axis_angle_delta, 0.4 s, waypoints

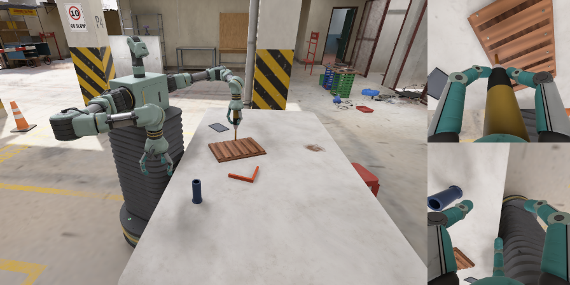R 410 -340 169, -1 0 -100, -100 7 1, 96, tips 0 -56 147, 48 28 147, -49 28 147. L 485 307 154, 5 -3 -100, 80 -60 6, 30, tips 0 22 145, 19 -11 145, -21 -14 146. Base. Camera 981 -919 702, -42 78 -47, 88 47 0

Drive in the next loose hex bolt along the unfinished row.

right position: 0.1 0.0 0.0; rotation: 0.14 0.98 0.11 0.8; gripper: 9.6; thumb: 0.0 0.0 0.0; index: 0.0 0.0 0.0; middle: 0.0 0.0 0.0
left position: -1.0 -3.0 -0.2; rotation: 0.95 -0.31 -0.03 12.2; gripper: 1.6; thumb: 0.0 -3.0 -1.9; index: -3.7 2.1 -3.0; middle: 3.9 2.5 -3.1
base: 0.0 0.0 0.0
